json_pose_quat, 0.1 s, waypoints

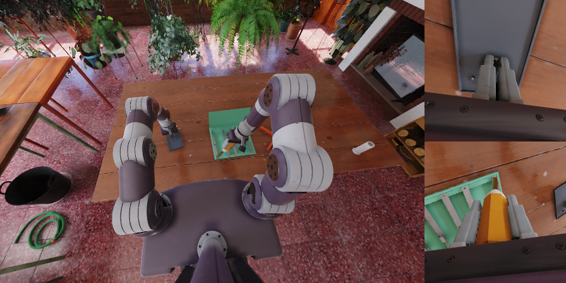R 358 -136 908, 0 39 -92, 0 92 39, 35. L 538 197 776, 0 0 -100, -15 99 0, 8. Base. Camera 10 -8 1590, 49 -6 -87, -12 -99 0
{"right": {"position": [0.358, -0.136, 0.908], "rotation": [0.001, 0.003, 0.980, 0.198], "gripper": 0.035}, "left": {"position": [0.538, 0.197, 0.776], "rotation": [0.001, 0.076, -0.997, -0.001], "gripper": 0.008}, "base": [0.000, 0.000, 0.000]}

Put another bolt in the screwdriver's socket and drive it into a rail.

{"right": {"position": [0.359, -0.133, 0.923], "rotation": [0.003, 0.002, 0.981, 0.194], "gripper": 0.025}, "left": {"position": [0.541, 0.196, 0.776], "rotation": [0.002, 0.077, -0.997, -0.001], "gripper": 0.009}}
